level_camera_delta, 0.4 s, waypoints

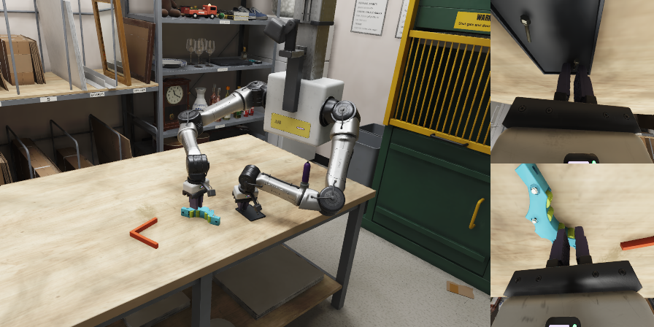R -141 758 1344, 0 100 0, -63 0 -78, 13. L 44 814 1461, -11 94 33, -94 1 -34, 10. Base. Camera 834, 3 39 92, 100 -7 0

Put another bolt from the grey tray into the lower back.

R500500500500500500500 L500502500500500500490 B500500500
